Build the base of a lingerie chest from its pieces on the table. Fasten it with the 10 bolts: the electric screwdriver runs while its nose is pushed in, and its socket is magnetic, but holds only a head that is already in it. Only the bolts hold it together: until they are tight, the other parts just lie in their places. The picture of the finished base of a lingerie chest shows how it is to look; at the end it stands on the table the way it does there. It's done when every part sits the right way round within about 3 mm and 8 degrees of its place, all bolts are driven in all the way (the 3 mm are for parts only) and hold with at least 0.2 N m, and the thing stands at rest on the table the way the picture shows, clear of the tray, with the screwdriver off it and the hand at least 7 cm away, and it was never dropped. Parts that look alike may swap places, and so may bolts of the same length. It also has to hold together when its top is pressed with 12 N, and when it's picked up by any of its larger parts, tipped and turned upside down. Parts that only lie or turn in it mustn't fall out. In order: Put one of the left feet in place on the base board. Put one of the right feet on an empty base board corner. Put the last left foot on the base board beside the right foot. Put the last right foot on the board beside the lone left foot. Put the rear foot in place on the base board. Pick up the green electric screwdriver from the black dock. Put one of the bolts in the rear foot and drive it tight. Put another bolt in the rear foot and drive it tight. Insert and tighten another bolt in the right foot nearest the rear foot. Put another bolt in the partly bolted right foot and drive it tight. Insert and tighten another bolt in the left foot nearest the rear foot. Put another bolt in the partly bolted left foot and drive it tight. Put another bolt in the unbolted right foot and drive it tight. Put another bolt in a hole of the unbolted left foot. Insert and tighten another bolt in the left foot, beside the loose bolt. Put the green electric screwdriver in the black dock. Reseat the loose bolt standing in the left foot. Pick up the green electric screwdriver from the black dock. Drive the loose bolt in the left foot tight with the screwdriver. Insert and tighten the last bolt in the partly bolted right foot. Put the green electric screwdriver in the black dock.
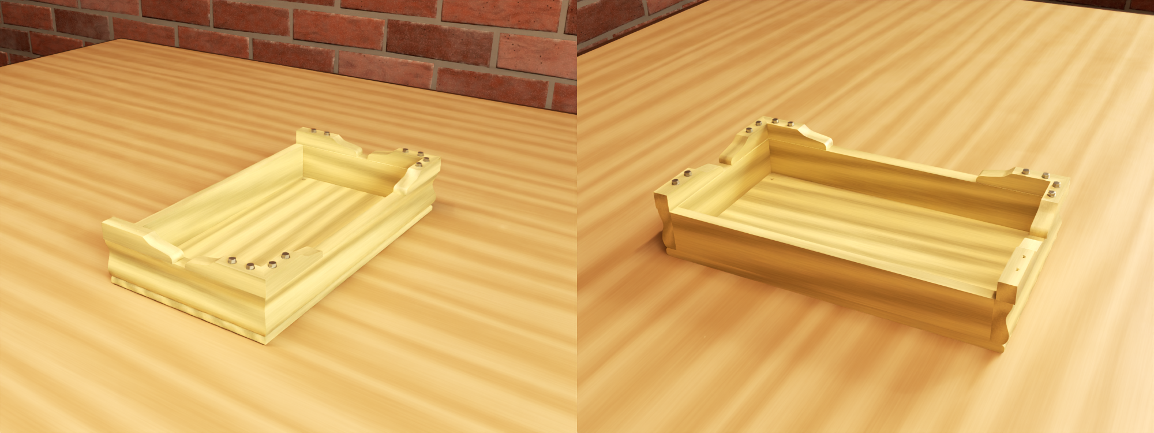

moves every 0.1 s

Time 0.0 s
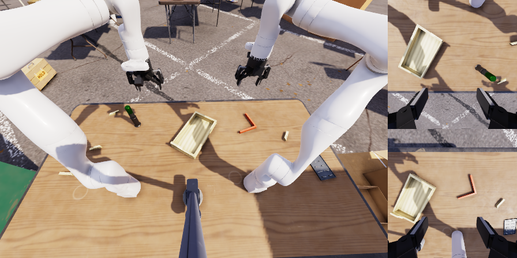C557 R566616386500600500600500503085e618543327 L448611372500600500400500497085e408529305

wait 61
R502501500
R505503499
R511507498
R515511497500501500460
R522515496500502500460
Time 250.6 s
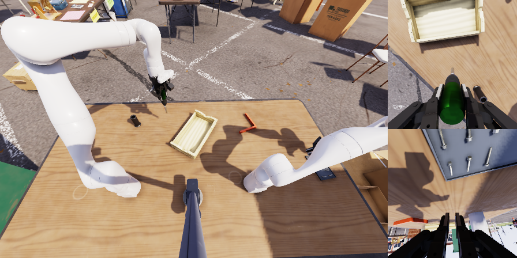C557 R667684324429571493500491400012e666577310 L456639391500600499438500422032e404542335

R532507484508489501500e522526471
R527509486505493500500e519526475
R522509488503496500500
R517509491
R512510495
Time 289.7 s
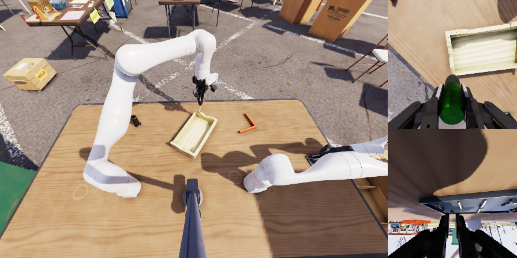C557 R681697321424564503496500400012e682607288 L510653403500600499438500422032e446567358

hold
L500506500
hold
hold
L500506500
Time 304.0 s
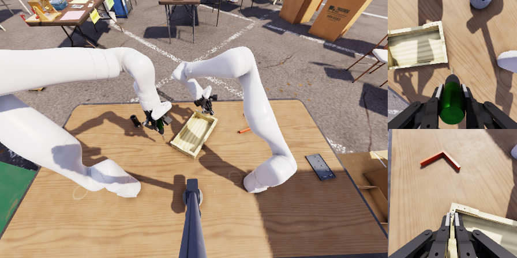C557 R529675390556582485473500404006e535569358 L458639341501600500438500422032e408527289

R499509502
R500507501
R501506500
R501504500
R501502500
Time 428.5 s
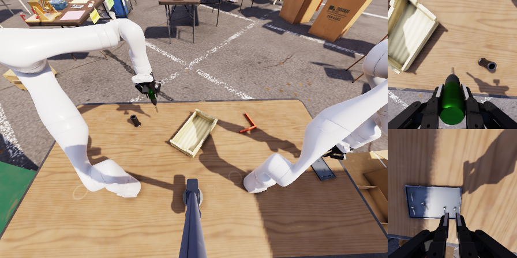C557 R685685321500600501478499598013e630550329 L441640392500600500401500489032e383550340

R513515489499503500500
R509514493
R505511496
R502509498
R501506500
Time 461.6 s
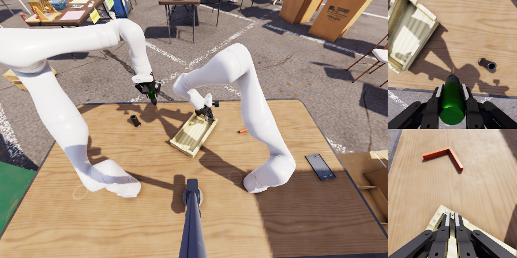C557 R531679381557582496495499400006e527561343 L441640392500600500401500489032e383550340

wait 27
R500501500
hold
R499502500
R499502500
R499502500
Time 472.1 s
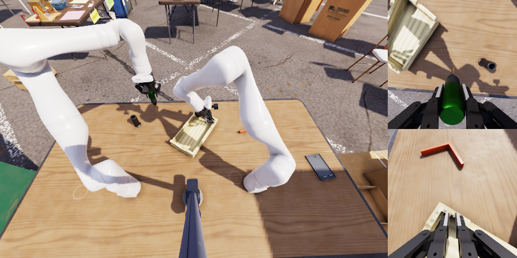C557 R530684381557582496495499400012e525563344 L441640392500600500401500489032e383550340

R498494500
R497487500 L502499499
R499482498 L506499499
R508480494501502500500 L512498499
R522482488502504501500e515478484 L518498499
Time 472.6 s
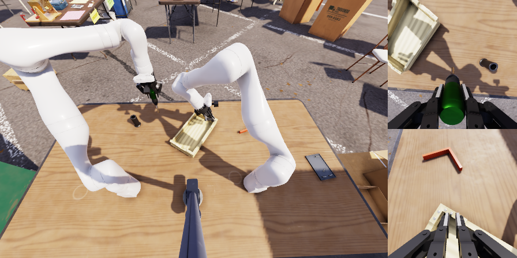C557 R530678380557582496495499400012e527559341 L442640392500600499401500489032e384550340

R535487484505507501500 L526498497
R540491482508511503500 L532498496
R542496481510516503500 L541497495
R541497483512518504500 L548497494
R539499483512519504500 L553497493
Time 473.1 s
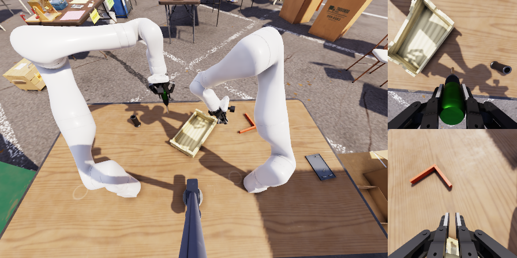C557 R549673372553585496475511404012e539546331 L459639390500600499401500489032e397551346

R539499484512520504500 L552497493
R539500483511520504500 L552497494e537508514
R539500484511520504500 L552497494
R539500484511520504500 L553497494
R538500484510520504500 L552497493
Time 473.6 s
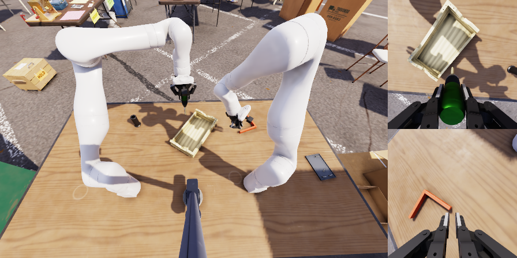C557 R571673362544590497438528426012e552537322 L489637386500600499401500489032e418555353

R539500484510520503500 L552498493
R538499484510521503500 L552499493
R538499483509521504500 L553499494
R538500483509521504500 L553500494
R539501483509521504500 L548503494
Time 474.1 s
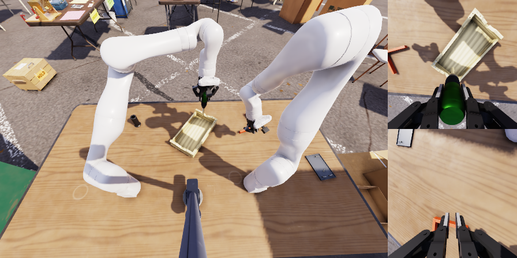C557 R592673353537593497414532460012e563532314 L517637383500600499401500489032e444563355

R539502484509521504500 L541506494e539519499
R539502484508521504500 L532509497
R539503483507521504500 L525513497
R539503483507522504500 L516514499
R539504484507522503500 L508514499
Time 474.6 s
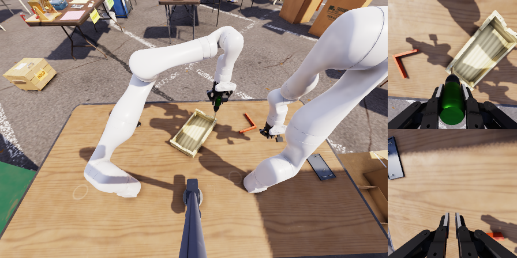C557 R612675344528596498404528501012e574530310 L533643380500600499401500489032e459571355

R538505484506522503500 L502511500
R539505484506522504500 L501509500
R539505484506522504500 L500506500
R539505484505522504500 L500504500
R538506483505522504500 L500503500
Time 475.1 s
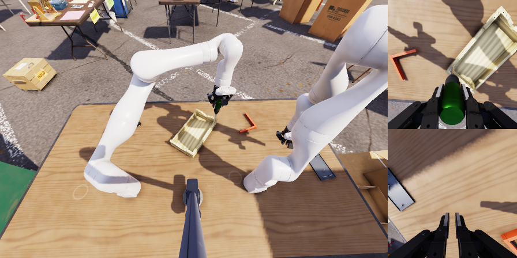C557 R632677336520598498411519542012e586530313 L534647380500600500401500489032e459572356

R538506483505522504500
R538506483504522504500
R538505484504522504500 L500500500
R538506484503523504500
R538506483503523505500
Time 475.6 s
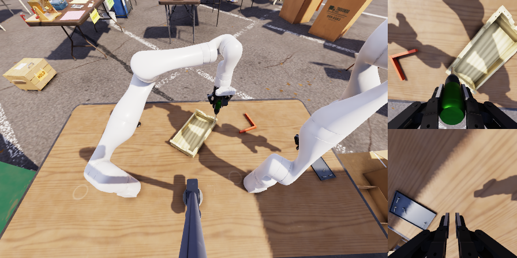C557 R650680328513599499432509572012e603534316 L534648380501600500401500489032e459572356

R539506483503523505500
R539506483503522504500
R538507483502522504500
R539507483501522504500
R538508484501519504500
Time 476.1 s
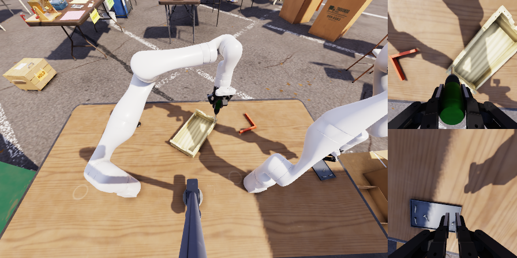C557 R670684319504600500467502594012e622541319 L534648380501600500401500489032e459572356

R535509485501514503500
R530510487500509502500
R526510490500506501500e523516504
R520510492
R515510494500502500500 L500499500
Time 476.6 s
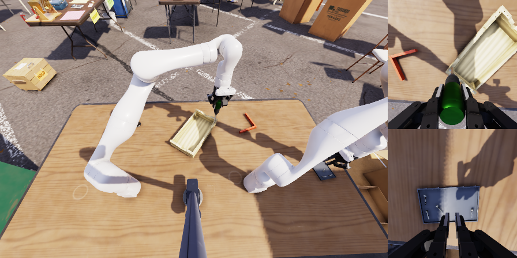C557 R688689312499600500487500599012e636550321 L534648380500600500401500489032e459572356

R509510497
R505509498
R501507500
R500506500
R500504500
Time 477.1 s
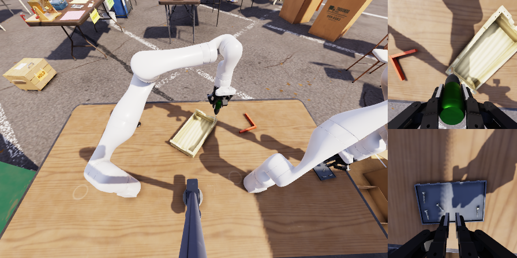C557 R690693311499600500487500599012e641553321 L534648380500600500401500489032e459572356

R500502500
R500501500
hold
hold
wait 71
R500497500 L500501500
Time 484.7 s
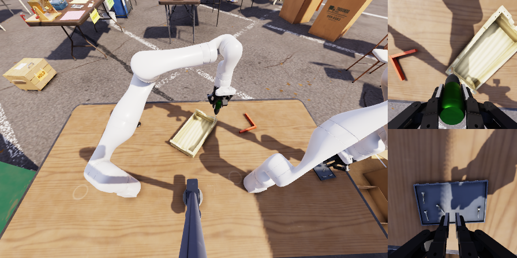C557 R690694311499600500487500599012e641554321 L533648380500600500401500489032e459572356

R500493500 L501502500
R500488500 L501503500
R497487500 L501502500
R492490499 L501502500
R489496498 L501502500
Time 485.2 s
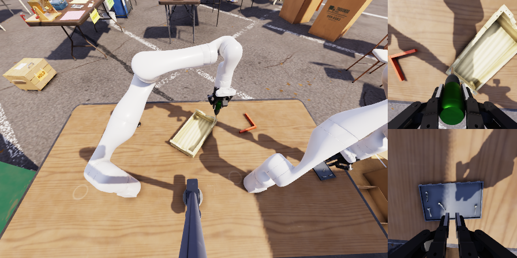C557 R690689311500600500488500599012e637551320 L534650381500600500401500489032e459573356

R491501498 L500502500
R495502499 L500502500
R497502499 L499503500
R499501500 L499504500
L499505500
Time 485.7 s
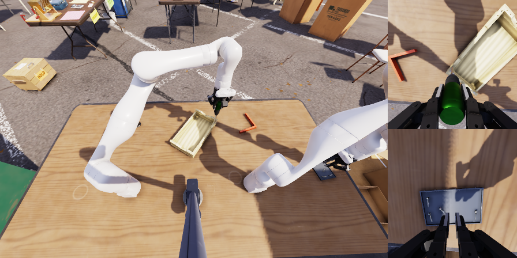C557 R686689310499600500487500599012e636550320 L534650380501600500401501489032e459573356

L499506500
L499507499
L500507499
L501506500
L501507501
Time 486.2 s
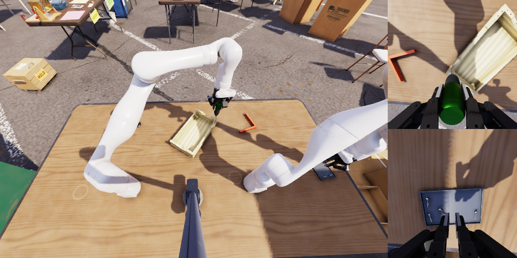C557 R686690310499600500487500599012e636550320 L534651380500600500401500489032e459573356

L501508501
L501508501
hold
L500505501
L499506500
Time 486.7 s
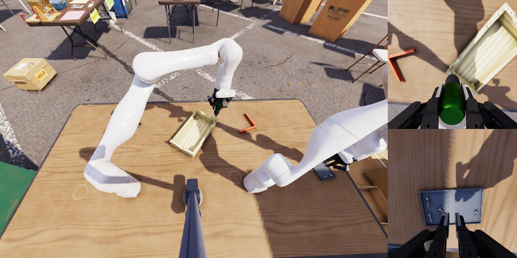C557 R686690310499600500487500599012e636550320 L534652381500600500401500489032e459574357

hold
hold
L500506499
hold
hold
